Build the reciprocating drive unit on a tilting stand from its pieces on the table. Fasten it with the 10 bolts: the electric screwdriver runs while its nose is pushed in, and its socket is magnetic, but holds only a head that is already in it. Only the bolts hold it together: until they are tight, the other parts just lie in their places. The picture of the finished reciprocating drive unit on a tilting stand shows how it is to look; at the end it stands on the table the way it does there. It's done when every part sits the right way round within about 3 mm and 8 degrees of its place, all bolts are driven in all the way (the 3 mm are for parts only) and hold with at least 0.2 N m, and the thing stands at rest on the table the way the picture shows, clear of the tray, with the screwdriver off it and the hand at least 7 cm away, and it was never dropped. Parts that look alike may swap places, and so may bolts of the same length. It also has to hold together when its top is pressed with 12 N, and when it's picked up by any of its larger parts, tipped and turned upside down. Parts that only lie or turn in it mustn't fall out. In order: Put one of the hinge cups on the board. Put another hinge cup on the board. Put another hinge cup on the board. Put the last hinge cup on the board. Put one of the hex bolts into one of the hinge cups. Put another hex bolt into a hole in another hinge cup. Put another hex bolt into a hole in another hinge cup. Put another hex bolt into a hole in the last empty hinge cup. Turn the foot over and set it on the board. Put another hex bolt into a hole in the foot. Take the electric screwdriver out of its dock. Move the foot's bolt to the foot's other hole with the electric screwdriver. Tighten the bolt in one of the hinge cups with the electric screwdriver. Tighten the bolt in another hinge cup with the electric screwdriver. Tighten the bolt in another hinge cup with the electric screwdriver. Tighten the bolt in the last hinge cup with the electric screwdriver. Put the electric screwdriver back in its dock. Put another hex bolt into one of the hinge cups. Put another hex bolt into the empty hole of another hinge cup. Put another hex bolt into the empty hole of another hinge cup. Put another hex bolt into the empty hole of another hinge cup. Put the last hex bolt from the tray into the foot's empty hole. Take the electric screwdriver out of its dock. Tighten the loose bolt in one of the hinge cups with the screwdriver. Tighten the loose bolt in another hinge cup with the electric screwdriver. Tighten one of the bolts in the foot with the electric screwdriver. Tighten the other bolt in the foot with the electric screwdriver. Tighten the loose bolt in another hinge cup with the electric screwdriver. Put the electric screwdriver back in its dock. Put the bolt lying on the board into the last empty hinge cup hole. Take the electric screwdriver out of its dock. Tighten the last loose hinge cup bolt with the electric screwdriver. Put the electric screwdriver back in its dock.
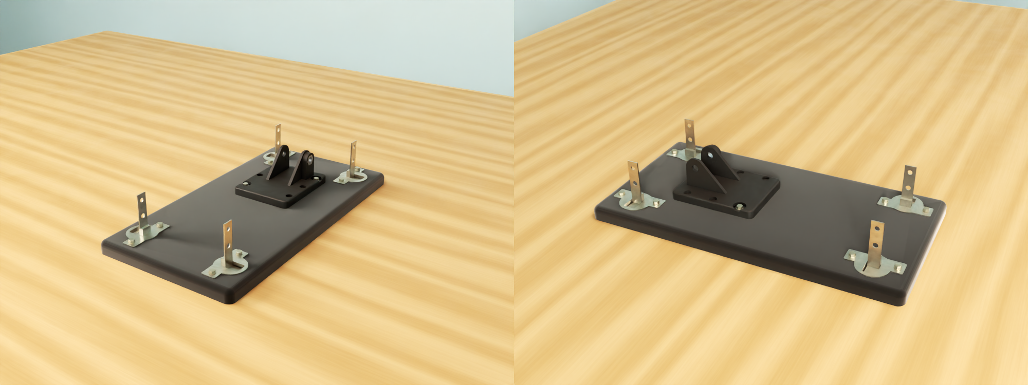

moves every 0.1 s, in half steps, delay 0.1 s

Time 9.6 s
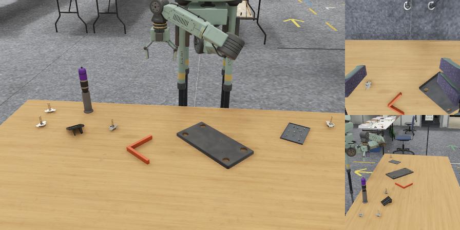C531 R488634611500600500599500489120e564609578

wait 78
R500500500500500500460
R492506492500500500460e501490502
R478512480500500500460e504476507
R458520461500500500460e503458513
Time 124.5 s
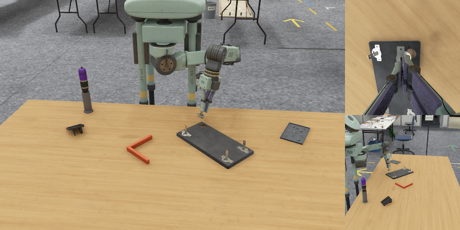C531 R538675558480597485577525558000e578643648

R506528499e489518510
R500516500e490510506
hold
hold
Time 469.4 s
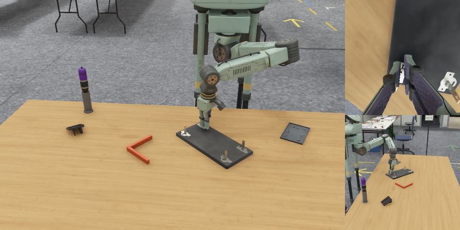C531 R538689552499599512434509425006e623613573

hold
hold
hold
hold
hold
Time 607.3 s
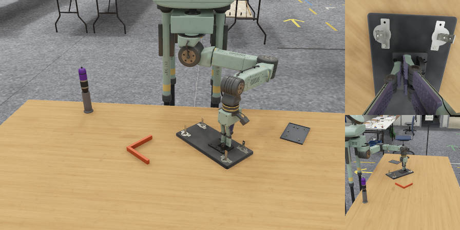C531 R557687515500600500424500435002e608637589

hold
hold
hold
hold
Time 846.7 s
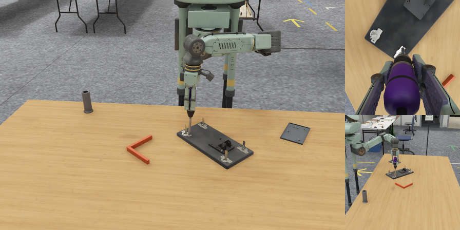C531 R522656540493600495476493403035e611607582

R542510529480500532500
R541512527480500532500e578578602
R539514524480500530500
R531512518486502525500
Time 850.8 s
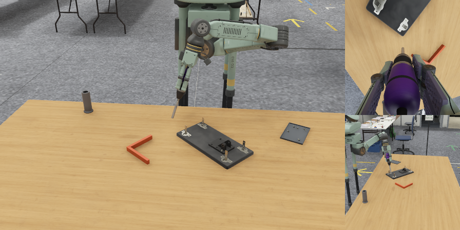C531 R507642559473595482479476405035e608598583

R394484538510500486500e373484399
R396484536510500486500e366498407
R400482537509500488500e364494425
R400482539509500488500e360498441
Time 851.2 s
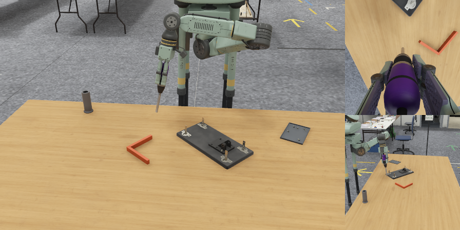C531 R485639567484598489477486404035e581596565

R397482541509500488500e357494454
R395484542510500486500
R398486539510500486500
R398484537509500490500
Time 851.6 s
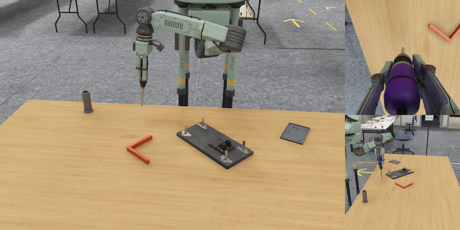C531 R462636576496600497476496403035e551593559

R394482536506500491500e375480515
R396482536
R398482539500500498500e392484527
R399482541
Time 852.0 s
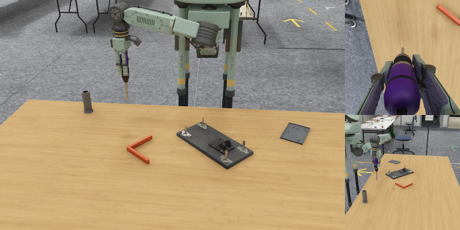C531 R440633584501600501476501403035e526590563

R397482541e398492539
R395484540
R396480538e401498552
R392480537
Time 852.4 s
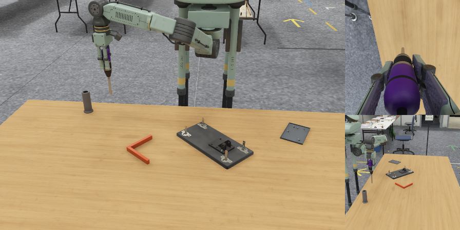C531 R419630593502600501476501403035e504589572

R389480534e397502574
R397486532
R410488529
R441498521
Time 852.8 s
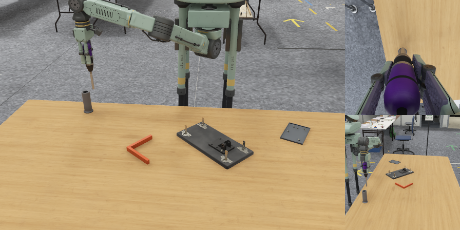C531 R400627599502600501476501403035e483591588

R467506510
R488508499
hold
hold
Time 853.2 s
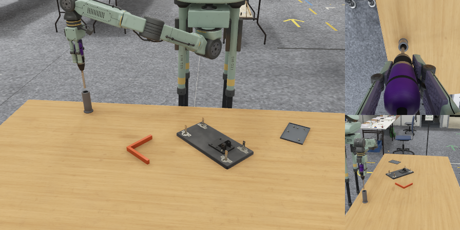C531 R394628601501600500476500403035e480593592

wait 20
R500498500
R500502500
R500508500
R500518500
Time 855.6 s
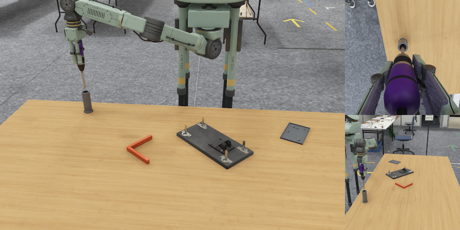C531 R394629601501600500476500403035e480593591

R500528500e504508491
R502540499
R505548497
R503558497
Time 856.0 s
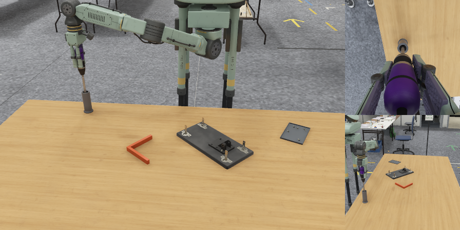C531 R394636601501600500476500403035e481596588

R502566499e505524479
R500566500
R500558502
R499542504
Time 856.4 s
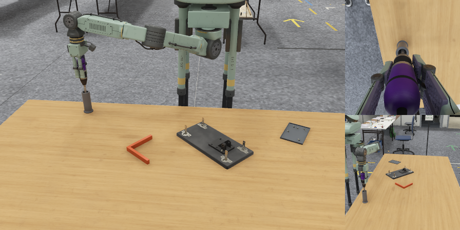C531 R394651601501600500476501403035e482602584

R500528502
R500514502
hold
R500498502
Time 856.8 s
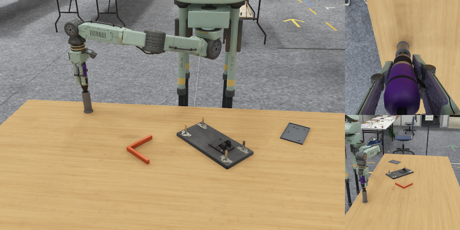C531 R394655601501600500476501403035e482604583

hold
hold
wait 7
R500498498
R501498496
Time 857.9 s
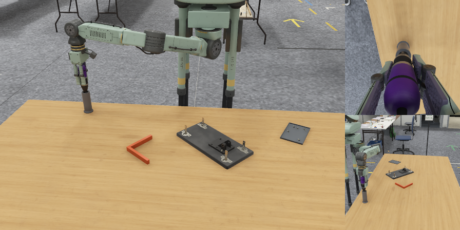C531 R394655602501600500476501403035e482604583

R503498495
hold
hold
R498500500
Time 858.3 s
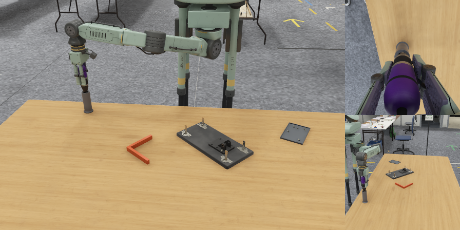C531 R395655601501600500476501403035e482604582

R498504500e497496503
R500506500
R502502500
R502502500
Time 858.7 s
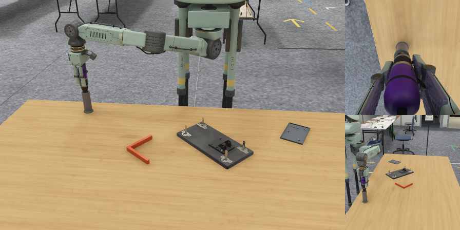C531 R394656601501600500476500403035e482604583

R500504500
R502504500
R502504500
R502504500
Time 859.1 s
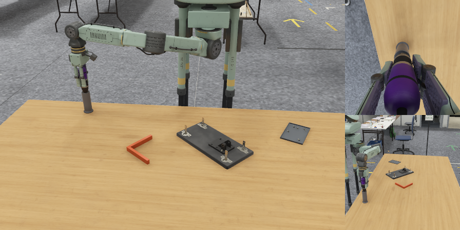C531 R395657601500600501476501403035e483605582

R500506498
R500496498
hold
hold
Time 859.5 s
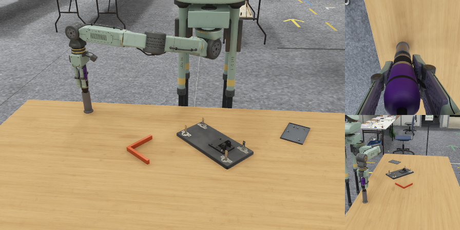C531 R394658601500600501476501403035e483605582

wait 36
R502500500
R502502500
R500504498
R500502498500500498520
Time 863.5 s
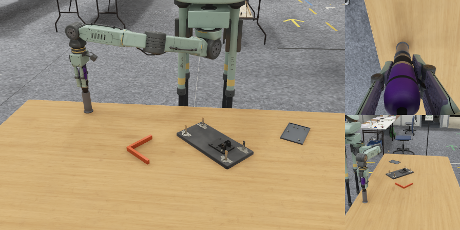C531 R395658601500600501476501403035e483605582

R500504498
hold
hold
hold
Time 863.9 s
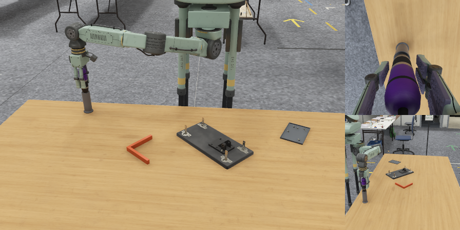C531 R395658601501600501476501403055e482605582

R500494500
R502486500
R502468500
R502450499
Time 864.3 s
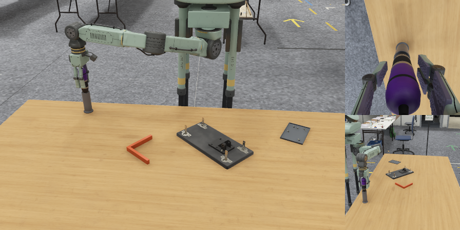C531 R395655601501600501476501403056e483604582

R500430498
R500418500e496460524
R499412504
R499406504
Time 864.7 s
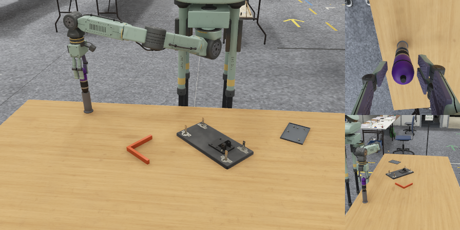C531 R395642600501600501476501403056e482597587

R499408506
R498412501
R498432500e488470540
R499456498
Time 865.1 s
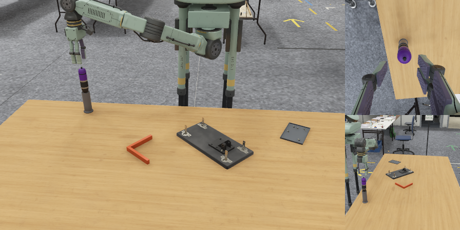C531 R394622601501600501476501403056e479591595

R499478496
hold
R500500500
hold
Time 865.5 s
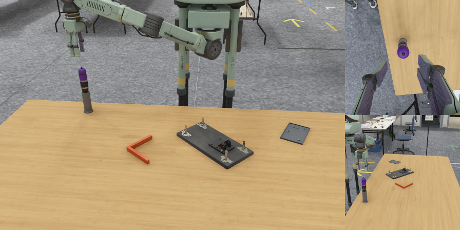C531 R394619601501600501476501403056e479590597

hold
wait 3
B500501500
B499506500
B497515500
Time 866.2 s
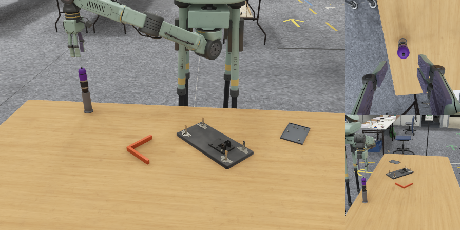C531 R395620601501600501476501403056e479590597

B495525500
B494533501
B494536501
B494537501
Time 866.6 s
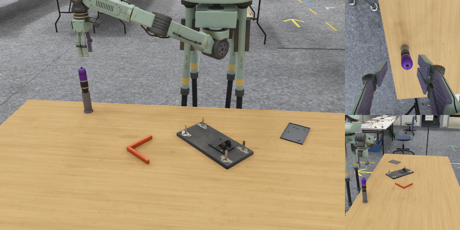C531 R410619601501600501476501403056e492590597

B495533500
B495527500
B497518500
hold
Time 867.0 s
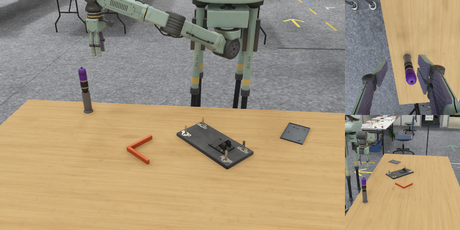C531 R420619602501600501476501403056e504590598

hold
hold
hold
hold
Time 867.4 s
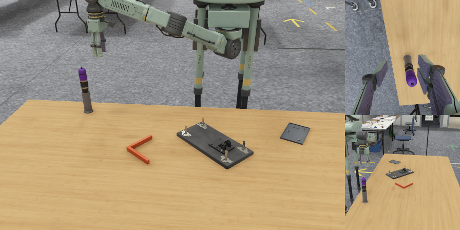C531 R419620602501600501476501403056e504590598

hold
hold
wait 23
R500500500500500500460
R514504495500496500460
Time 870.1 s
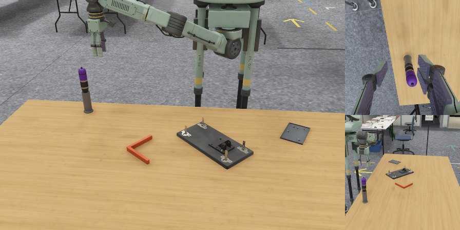C531 R420619602501600501476501403055e504590598

R531510489500492500460
R558516481500484500465
R583522479500476500500e588488417
R605528476500472500500
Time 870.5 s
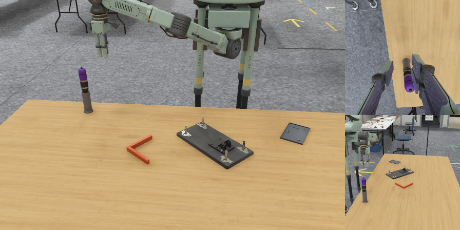C531 R430623599501600500487500401020e515588585

R609532475502472499500e603506416
R609532475502470499500
R607530477502468499500
R607528477500468498500
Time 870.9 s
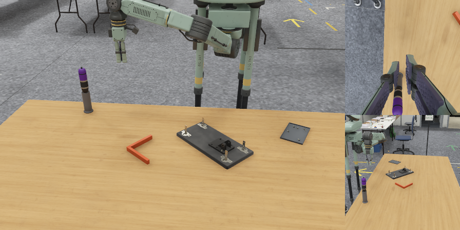C531 R449628594500600500505500400012e537589570

R605530474500470498500
R604534472500470498500
R604534472502470499500e605508474
R601530473502470499500
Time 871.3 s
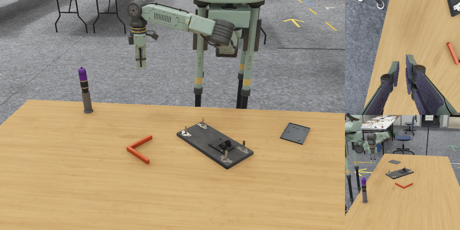C531 R473636588500600500528500404012e558591562

R603530474500470498500
R601530475500470498500e604508497
R595528474500470498500
R597528472502470499500
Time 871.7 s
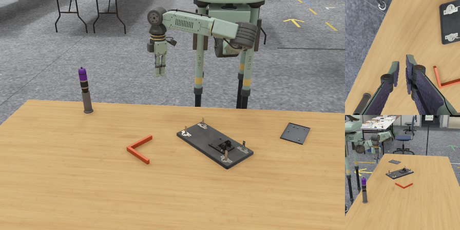C531 R494642583500600500548500412012e581593561

R602530472502470499500e609516517
R606534471500470498500
R605534474500470498500
R603534474500470498500
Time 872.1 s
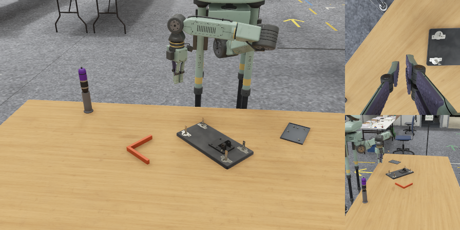C531 R514648577500600501565501424012e604597565

R606534472500470498500e609526550
R604532472500470498500
R604532472500470498500
R599530473500470498500e590516570
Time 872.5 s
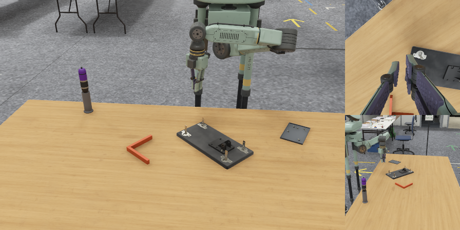C531 R533654572500600501579501438012e626604576

R599532475499470498500e585506581
R605530476499470498500
R606528472500470500500e574524584
R606526471500470500500
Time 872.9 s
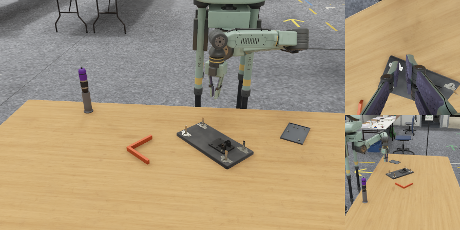C531 R554661567500600501590500456012e643608592

R606528472500470498500
R604530472500470498500
R605530466499470498500e540522574
R607530469499470498500
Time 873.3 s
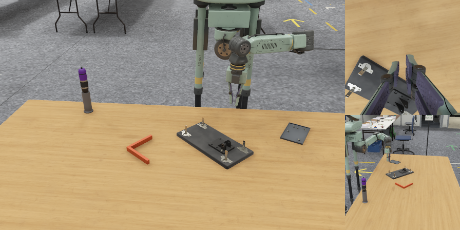C531 R578667559500600501598501479012e653614609

R605528476499470498500
R604528480500470500500e523520567
R602530478500470500500
R603532474499470498500
